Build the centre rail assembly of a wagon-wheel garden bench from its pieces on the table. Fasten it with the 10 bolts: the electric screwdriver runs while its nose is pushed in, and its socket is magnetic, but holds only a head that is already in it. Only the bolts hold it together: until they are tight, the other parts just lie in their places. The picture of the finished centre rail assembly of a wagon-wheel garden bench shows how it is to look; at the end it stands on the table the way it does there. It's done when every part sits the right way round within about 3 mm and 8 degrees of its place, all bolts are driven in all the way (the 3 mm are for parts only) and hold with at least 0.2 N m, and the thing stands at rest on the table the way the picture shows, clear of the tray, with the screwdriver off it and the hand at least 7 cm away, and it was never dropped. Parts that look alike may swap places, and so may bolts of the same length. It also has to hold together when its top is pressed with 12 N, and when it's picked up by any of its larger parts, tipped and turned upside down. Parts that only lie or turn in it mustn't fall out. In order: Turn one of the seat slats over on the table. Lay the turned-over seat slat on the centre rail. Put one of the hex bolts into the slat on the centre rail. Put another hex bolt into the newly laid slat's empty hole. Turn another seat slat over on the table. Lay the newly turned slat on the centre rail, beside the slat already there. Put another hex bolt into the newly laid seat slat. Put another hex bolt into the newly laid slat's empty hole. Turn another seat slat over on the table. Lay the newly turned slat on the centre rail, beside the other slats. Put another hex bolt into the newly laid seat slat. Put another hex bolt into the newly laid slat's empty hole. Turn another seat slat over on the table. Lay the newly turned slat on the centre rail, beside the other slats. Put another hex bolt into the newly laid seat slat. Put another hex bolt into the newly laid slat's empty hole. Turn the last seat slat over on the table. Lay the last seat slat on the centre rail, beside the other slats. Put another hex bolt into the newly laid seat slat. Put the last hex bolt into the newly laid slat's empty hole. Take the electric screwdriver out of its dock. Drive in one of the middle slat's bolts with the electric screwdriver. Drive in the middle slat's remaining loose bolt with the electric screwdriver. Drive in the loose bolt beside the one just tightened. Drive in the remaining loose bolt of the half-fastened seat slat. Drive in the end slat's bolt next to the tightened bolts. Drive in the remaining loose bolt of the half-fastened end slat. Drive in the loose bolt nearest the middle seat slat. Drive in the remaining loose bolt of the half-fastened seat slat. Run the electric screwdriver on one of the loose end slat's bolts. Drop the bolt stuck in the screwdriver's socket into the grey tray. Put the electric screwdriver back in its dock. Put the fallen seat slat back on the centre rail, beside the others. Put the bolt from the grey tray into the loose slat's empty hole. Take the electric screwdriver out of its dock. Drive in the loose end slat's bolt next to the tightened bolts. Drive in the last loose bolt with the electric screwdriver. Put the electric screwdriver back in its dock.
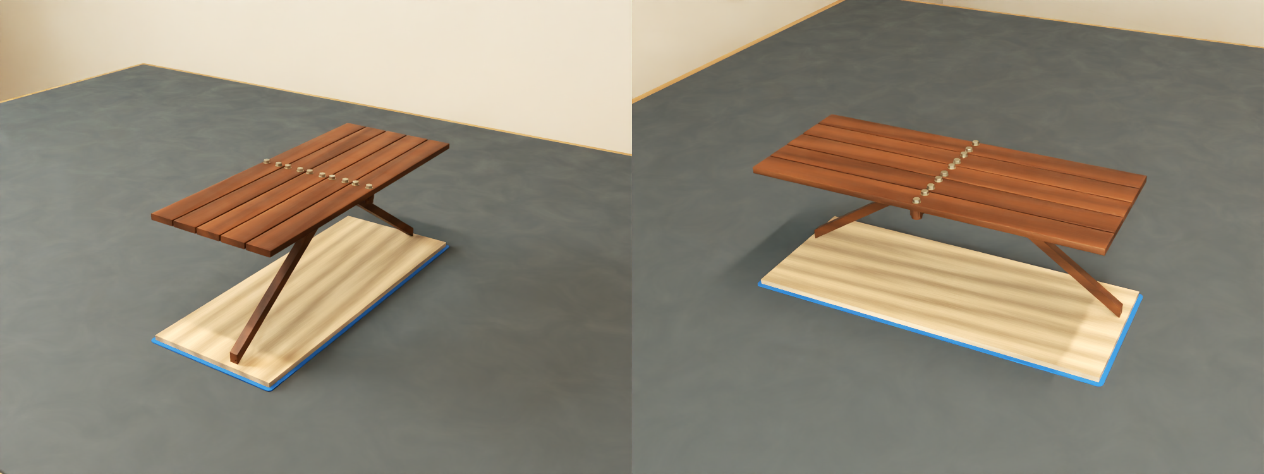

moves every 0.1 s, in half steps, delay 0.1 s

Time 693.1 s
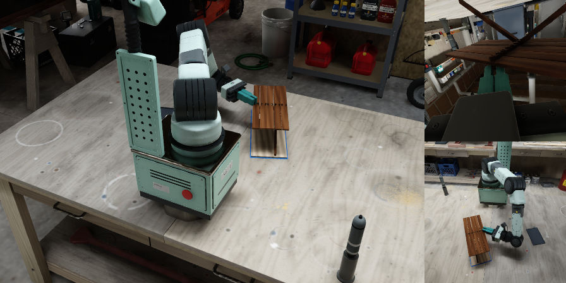C535 R535715617571508430570500571006e480647609

hold
hold
hold
hold
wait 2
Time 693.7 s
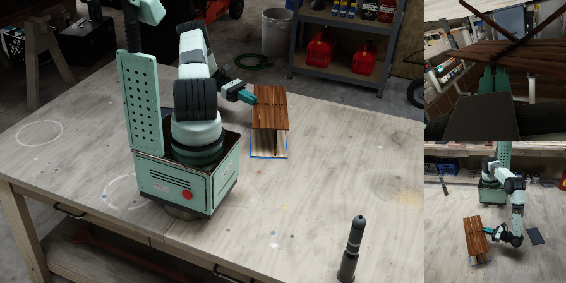C535 R535715617571508430570500571006e480647609

hold
hold
hold
hold
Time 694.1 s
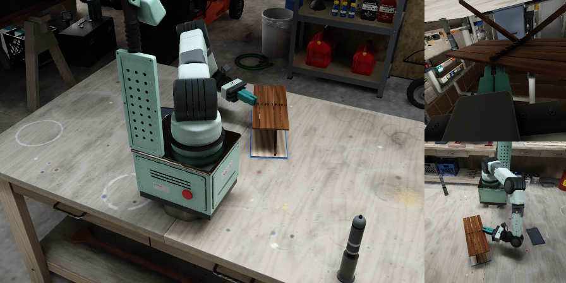C535 R535715617571508430570500571006e480647609

hold
hold
hold
hold
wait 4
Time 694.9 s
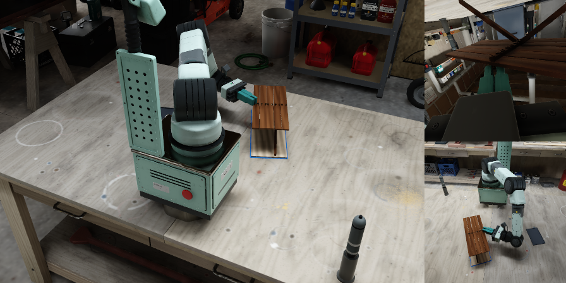C535 R535715617571508430570500571006e480647609

hold
hold
hold
hold
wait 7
